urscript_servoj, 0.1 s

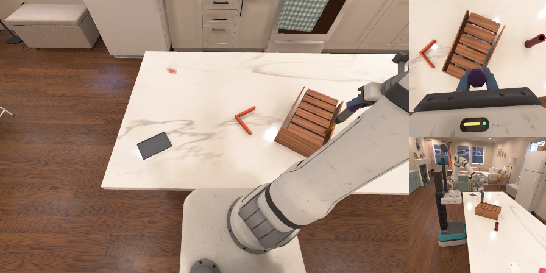R joints 55 15 112 29 42 -69, 418 -378 292, 41 -1 -91, -9 -100 -3, 30. Torso joints 502. Base. Head 0 58. Camera -8 151 759, 53 0 -85, 0 -100 0
servoj([0.9519, 0.2683, 1.9471, 0.5038, 0.7259, -1.2030])
rq_move(185)
set_torso([0.502])
set_base([0.000, 0.000, 0.0000])
set_head([0.0010, 1.0101])

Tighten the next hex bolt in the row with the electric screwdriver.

servoj([1.0146, 0.3546, 1.8317, 0.5470, 0.8849, -1.2286])
rq_move(255)
